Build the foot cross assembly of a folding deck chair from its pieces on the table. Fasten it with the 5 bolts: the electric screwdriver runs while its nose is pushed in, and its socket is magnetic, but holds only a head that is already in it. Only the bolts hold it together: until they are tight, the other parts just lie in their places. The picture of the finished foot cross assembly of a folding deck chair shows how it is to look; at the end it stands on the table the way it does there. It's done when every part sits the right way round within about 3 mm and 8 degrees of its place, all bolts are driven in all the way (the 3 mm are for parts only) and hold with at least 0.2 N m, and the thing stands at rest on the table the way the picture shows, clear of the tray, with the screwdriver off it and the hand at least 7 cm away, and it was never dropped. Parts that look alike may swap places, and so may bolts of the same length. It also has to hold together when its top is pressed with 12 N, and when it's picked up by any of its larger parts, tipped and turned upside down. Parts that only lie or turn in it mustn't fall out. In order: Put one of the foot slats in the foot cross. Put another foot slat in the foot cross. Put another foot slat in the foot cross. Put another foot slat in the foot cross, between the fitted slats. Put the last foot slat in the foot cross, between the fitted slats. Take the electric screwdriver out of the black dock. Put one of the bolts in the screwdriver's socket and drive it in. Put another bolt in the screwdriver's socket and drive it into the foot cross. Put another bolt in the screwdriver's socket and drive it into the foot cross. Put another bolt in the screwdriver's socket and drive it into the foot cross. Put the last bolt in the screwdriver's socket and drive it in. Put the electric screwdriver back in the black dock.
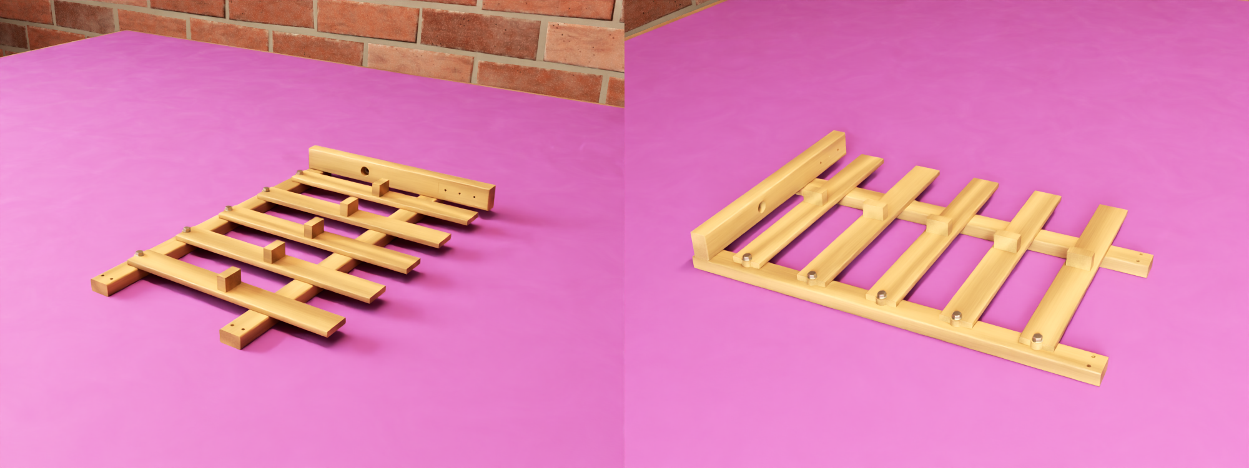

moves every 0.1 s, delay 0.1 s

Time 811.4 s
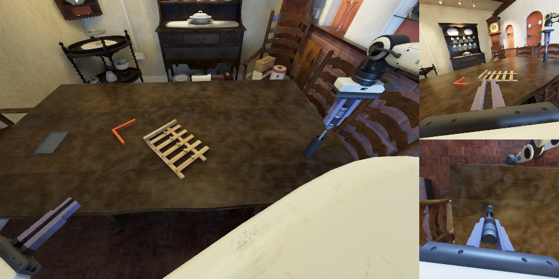C548 R620604363503600501400503508029e622533290 L402613292541509591591498459012e403590165 E470548

R500527500
R500522500
R500517500
R499513499
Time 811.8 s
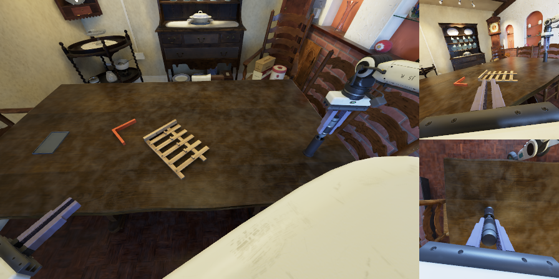C548 R620616363503600501400503508029e622534291 L402613292541509591591498459012e403590165 E470548

R500510499
R500506500
hold
R499500500
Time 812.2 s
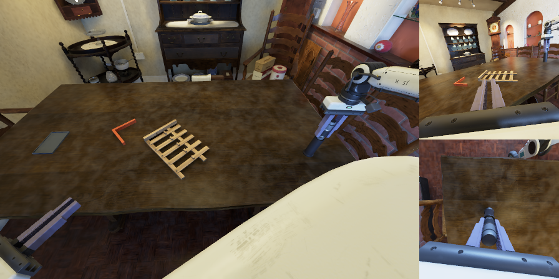C548 R620620363503600501400503508029e621534292 L402613292541509591591498459012e403590165 E470548

hold
hold
hold
L500498500
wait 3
